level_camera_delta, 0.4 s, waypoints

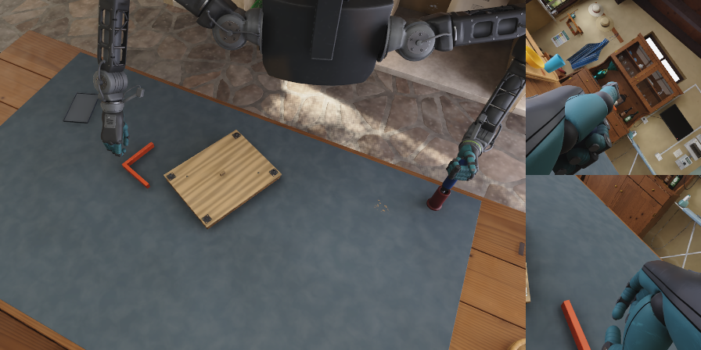R -443 1044 774, 1 100 0, -10 0 -99, 3, tips 17 34 106, 18 60 108, 6 43 74, -10 40 66. L 502 936 628, -96 -10 -24, -25 9 96, 0, tips 55 -100 78, 22 -33 64, 5 -30 61, -11 -28 61. Base. Camera 1172, 0 84 54, 100 0 0

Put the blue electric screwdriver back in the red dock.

R500500500500500500499t500500500i500500500m500500500r500500500 L502507499500500499500t500500500i500498498m500496496r500497497
